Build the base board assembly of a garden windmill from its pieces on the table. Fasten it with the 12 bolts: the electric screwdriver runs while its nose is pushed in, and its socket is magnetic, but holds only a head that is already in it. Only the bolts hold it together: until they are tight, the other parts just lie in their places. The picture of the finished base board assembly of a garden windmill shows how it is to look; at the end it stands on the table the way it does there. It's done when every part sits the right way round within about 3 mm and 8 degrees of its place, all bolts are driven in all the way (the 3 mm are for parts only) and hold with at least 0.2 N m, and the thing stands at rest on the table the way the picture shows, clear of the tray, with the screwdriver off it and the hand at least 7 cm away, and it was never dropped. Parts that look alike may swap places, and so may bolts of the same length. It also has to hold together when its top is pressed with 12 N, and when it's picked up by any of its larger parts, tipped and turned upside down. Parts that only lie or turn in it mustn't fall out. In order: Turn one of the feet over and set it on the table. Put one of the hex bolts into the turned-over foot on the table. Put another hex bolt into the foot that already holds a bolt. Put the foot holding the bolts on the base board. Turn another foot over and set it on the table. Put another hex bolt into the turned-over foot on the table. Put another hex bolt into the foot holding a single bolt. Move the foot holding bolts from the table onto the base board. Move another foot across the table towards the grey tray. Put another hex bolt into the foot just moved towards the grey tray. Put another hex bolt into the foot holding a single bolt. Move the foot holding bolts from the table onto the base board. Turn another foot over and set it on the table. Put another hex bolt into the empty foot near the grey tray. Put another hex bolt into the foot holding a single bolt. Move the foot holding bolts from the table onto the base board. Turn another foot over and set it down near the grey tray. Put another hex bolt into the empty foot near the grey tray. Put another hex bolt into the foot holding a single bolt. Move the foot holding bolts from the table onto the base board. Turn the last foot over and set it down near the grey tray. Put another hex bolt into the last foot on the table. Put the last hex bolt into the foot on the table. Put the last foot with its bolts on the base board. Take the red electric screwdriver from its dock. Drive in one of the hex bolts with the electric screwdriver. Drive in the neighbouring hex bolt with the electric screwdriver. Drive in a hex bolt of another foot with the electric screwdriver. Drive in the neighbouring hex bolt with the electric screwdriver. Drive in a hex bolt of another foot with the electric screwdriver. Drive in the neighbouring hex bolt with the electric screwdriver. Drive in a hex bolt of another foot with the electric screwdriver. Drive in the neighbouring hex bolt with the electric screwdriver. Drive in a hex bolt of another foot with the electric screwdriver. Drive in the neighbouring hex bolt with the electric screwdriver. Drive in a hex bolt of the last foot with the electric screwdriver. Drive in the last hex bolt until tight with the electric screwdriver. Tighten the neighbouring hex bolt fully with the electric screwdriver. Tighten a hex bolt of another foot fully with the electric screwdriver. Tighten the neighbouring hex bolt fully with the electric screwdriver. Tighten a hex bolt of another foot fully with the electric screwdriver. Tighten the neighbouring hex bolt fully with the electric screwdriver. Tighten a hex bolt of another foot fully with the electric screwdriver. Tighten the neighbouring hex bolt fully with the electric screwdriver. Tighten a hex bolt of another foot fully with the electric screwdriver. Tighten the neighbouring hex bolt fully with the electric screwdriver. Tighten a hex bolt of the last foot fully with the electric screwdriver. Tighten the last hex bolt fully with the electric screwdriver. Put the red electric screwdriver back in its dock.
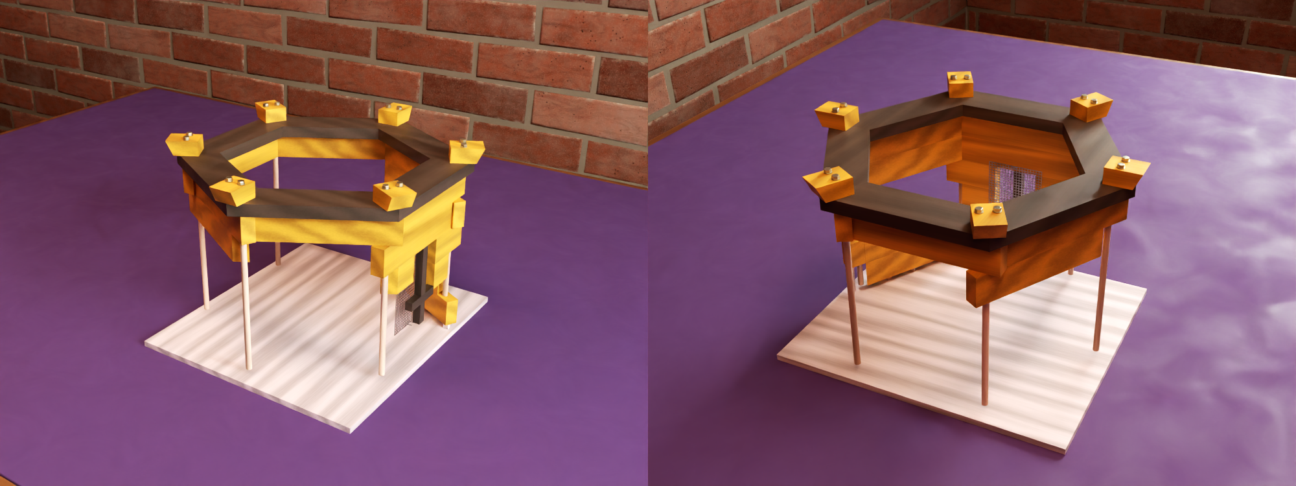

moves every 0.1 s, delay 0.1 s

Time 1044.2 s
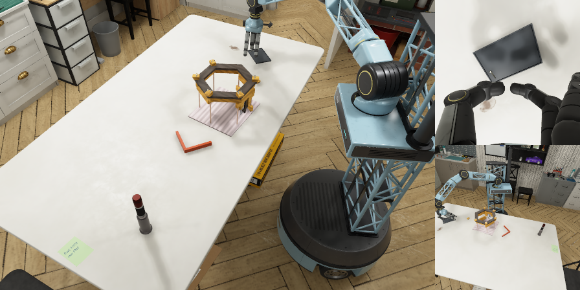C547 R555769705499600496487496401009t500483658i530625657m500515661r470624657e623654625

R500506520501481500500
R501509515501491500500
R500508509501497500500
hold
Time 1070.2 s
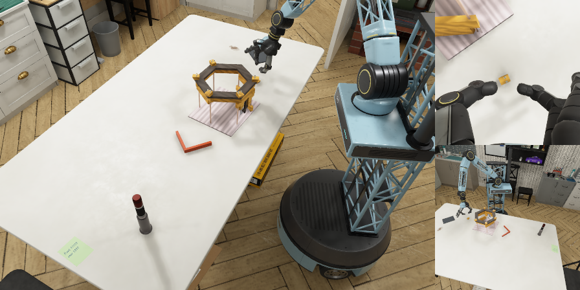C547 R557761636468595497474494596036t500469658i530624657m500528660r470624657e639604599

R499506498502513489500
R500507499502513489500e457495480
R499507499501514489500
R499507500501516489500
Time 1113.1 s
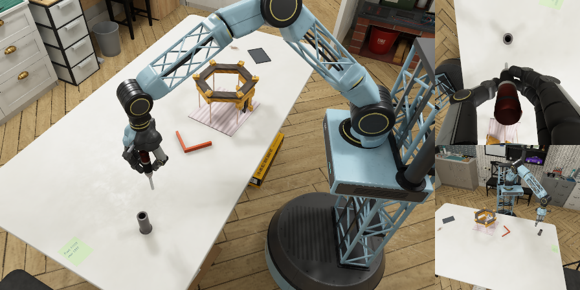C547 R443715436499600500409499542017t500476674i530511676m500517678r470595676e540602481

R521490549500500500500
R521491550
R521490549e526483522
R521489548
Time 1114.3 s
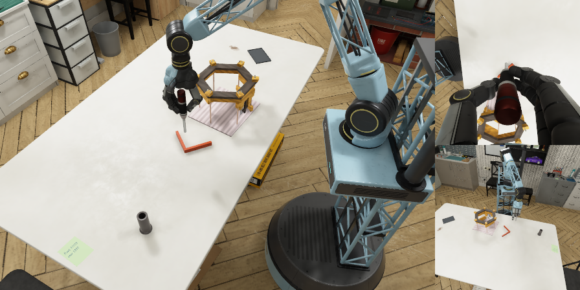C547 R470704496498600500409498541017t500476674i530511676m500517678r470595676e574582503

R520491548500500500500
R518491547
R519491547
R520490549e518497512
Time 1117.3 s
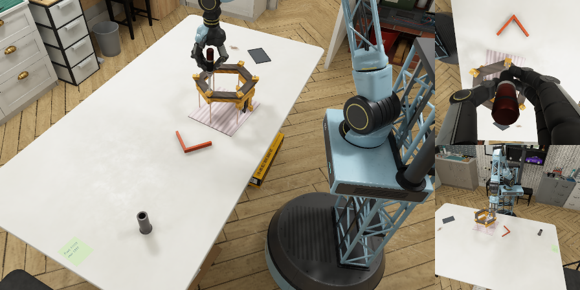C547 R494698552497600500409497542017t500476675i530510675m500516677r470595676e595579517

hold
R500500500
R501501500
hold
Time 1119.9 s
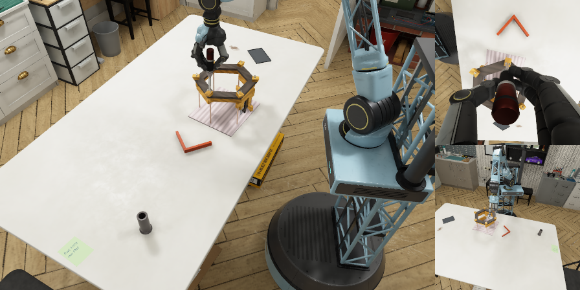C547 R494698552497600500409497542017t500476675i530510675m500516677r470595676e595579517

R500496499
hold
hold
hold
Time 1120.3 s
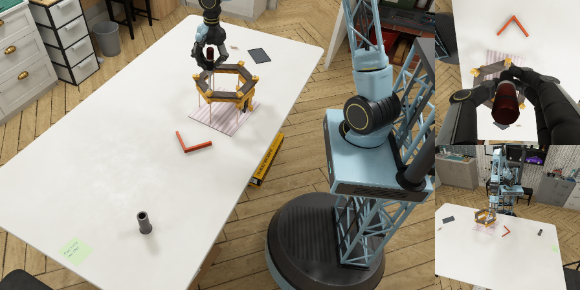C547 R494697551497600500409497542017t500476675i530510675m500516677r470595676e595579516

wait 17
Ri500491496
hold
hold
hold
hold
hold
hold
hold
hold
hold
hold
R500499503500500499500
R499499507
R499500508
R499502506499500499500
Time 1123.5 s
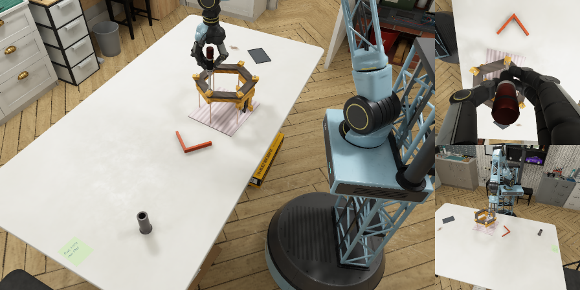C547 R493697554498600501409498542017t500476675i530510675m500516677r470595676e594580518

R499504503
R499505501499500499500
R500504500
R500502499
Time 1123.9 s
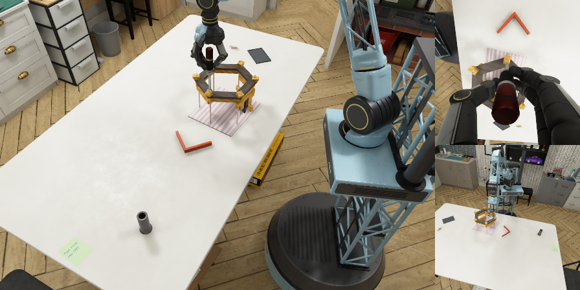C547 R493699555499600499409500542017t500476675i530510675m500516677r470595676e593581519

R500502500
R500502500
hold
R500501499
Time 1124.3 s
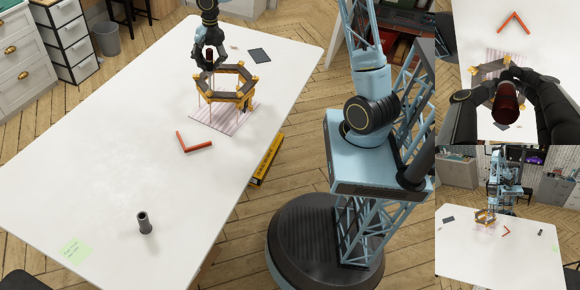C547 R493700555499600499409500542017t500476675i530510675m500516677r470595676e592581520

hold
R500501500
hold
R500501500
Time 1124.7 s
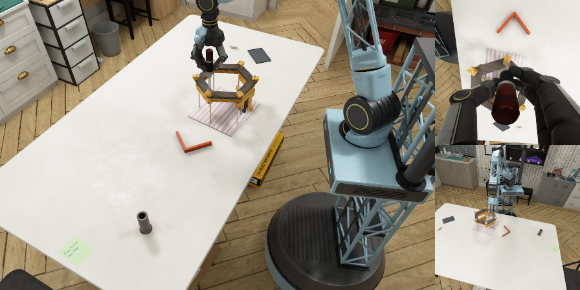C547 R493701555499600499409500542017t500476675i530510675m500516677r470595676e592581520

R501501500
hold
hold
R500500500
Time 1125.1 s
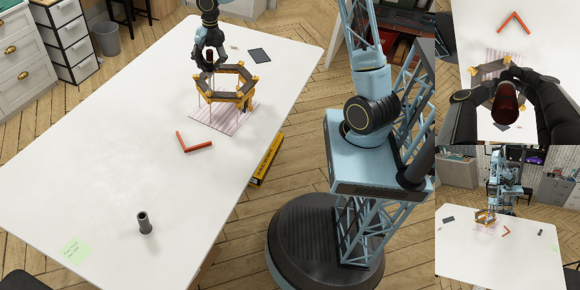C547 R493701555499600499409500542017t500476675i530510675m500516677r470595676e592582520

hold
hold
hold
R500498500
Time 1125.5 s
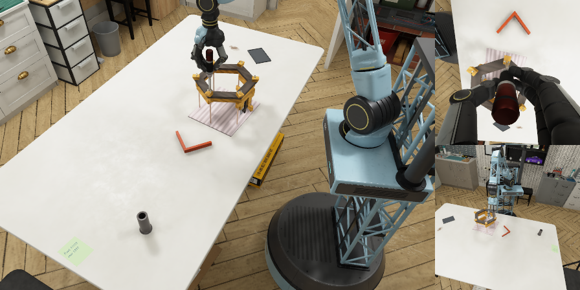C547 R493701555499600499409500542017t500476675i530510675m500516677r470595676e592582520

R500495500
R500491499
R500487498
R500487496
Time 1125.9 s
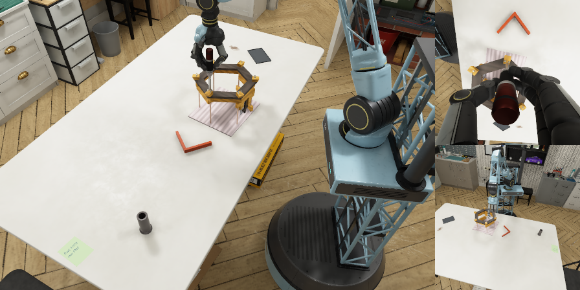C547 R493699554499600499409500542017t500476675i530510675m500516677r470595676e592581520

R501491493
R502496492
R501499495
hold
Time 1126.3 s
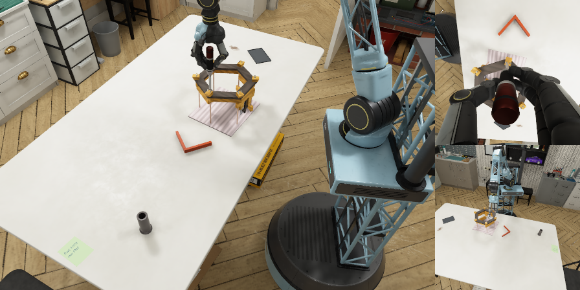C547 R494696552499600499409500542017t500476675i530510675m500516677r470595676e594579517

hold
hold
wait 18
Re501501503
R501501499
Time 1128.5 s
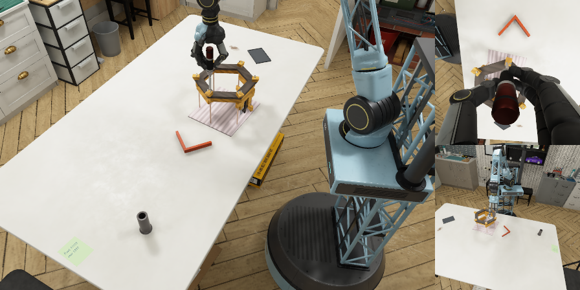C547 R494696552499600499409500542017t500476675i530510675m500516677r470595676e594580517

R501503500
R501503499
R501502499i500491497
R501501500
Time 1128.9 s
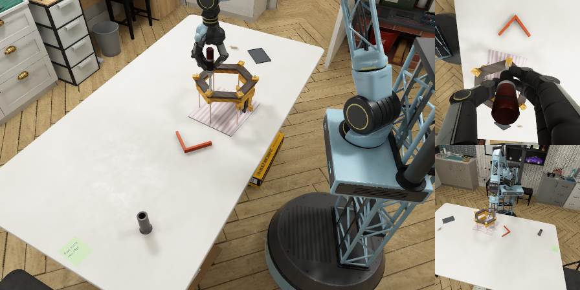C547 R494697552499600499409500542017t500476675i530510675m500516677r470595676e594580518

R500500500
R500500500i500491496
R500500500
R500501500
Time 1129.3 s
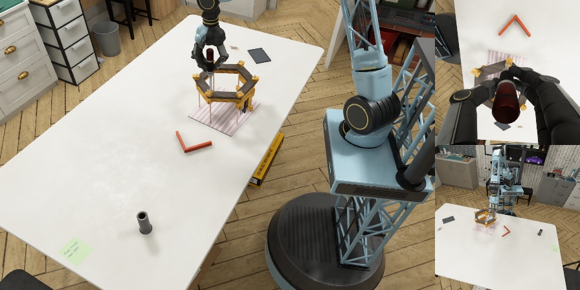C547 R494698552499600499409500542017t500476675i530510676m500516677r470595676e594580518

hold
R500500500
R500500500
R500501500
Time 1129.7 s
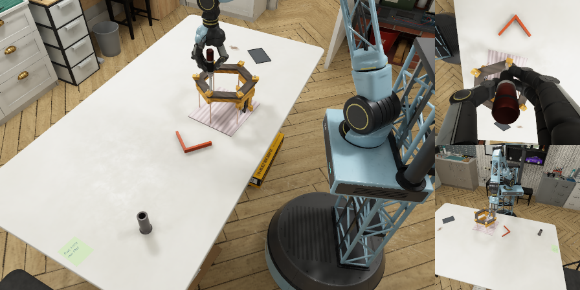C547 R494698552499600499409500542017t500476675i530510676m500516677r470595676e593580518

hold
hold
hold
hold
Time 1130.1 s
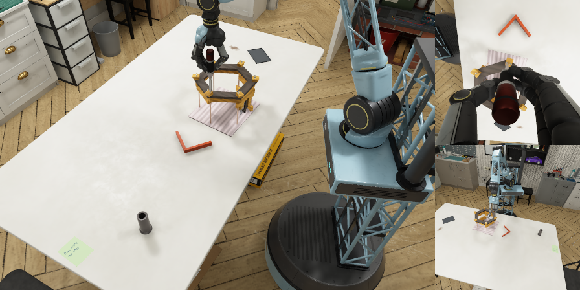C547 R494699552499600499409500542017t500476675i530510676m500516677r470595676e593580518

hold
hold
hold
hold
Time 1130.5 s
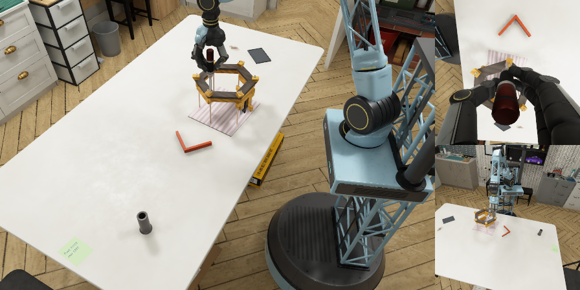C547 R494699552499600499409500542017t500476675i530510676m500516677r470595676e593580518

hold
hold
hold
hold
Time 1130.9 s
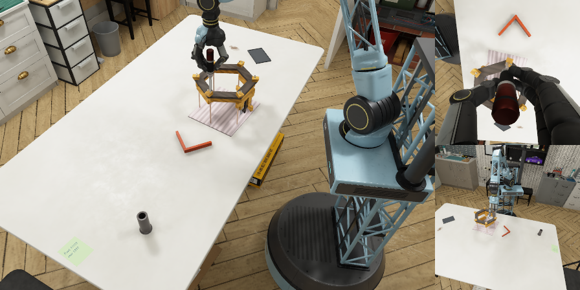C547 R494699552499600499409500542017t500476675i530510676m500516677r470595676e593580518

R500499500
R500498500
R500497500
R500497500
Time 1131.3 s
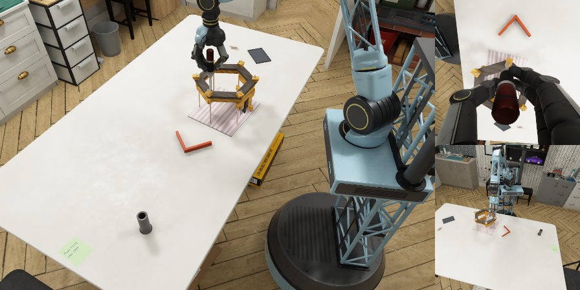C547 R494698552499600499409500542017t500476675i530510676m500516677r470595676e593580518

hold
R501498500
hold
hold
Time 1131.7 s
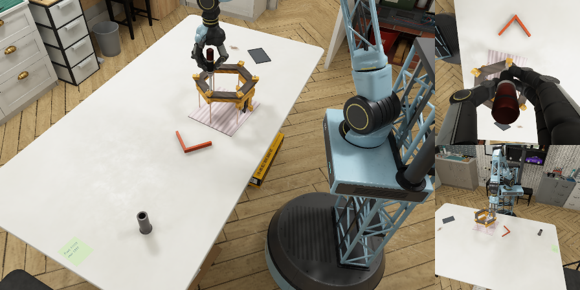C547 R494698552499600499409500542017t500476675i530510676m500516677r470595676e594580518

R500500500
hold
R500500500
R500500500
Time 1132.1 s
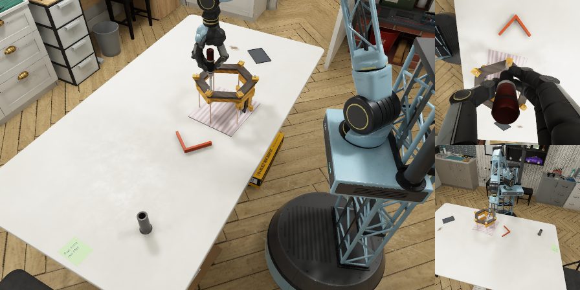C547 R494698552499600499409500542017t500476675i530510676m500516677r470595676e594580518

hold
R500500499
R500500499
hold
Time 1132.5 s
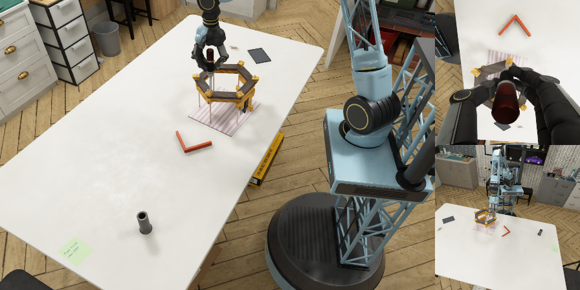C547 R494698552499600499409500542017t500476675i530510676m500516677r470595676e594580518

R500500500
R501500500
hold
hold
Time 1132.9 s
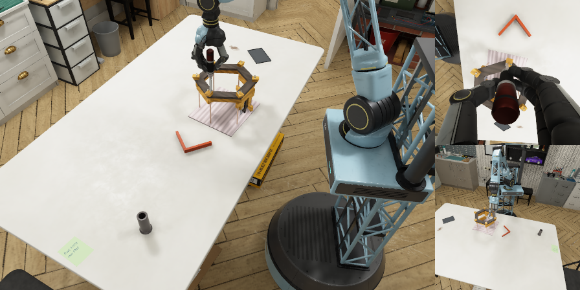C547 R494699552499600499409500542017t500476675i530510676m500516677r470595676e593580518

hold
hold
hold
R500500500
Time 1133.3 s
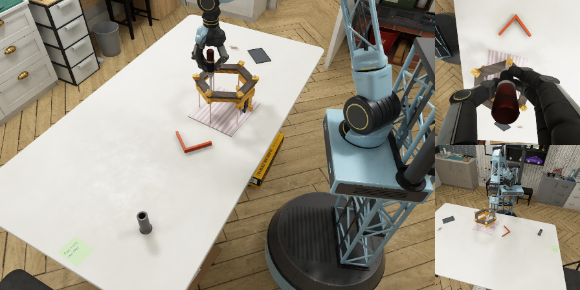C547 R494699552499600499409500542017t500476675i530510676m500516677r470595676e594580518

R499501501
R499501500
R500502500
R500503499
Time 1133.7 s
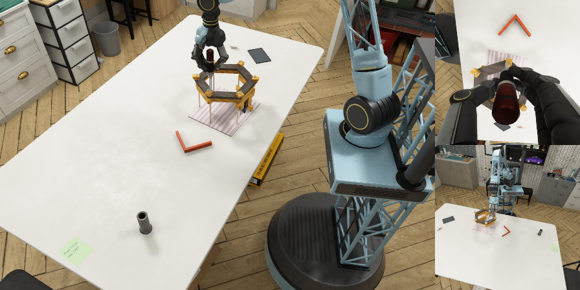C547 R494699552499600499409500542017t500476675i530510676m500516677r470595676e593580518

R500504500
hold
R500503500
hold
